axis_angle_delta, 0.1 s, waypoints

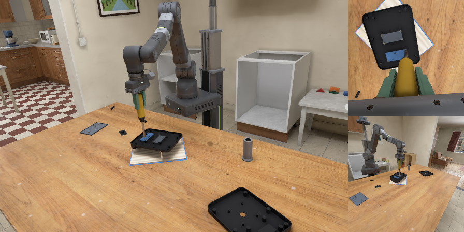R 545 341 249, 1 -2 -100, 90 44 0, 34. Base. Camera 930 1305 630, -46 -79 -40, -85 53 -8

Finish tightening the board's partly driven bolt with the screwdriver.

position: 0.0 0.0 -0.8; rotation: -0.24 0.07 -0.97 0.7; gripper: 0.0
base: 0.0 -0.1 0.0
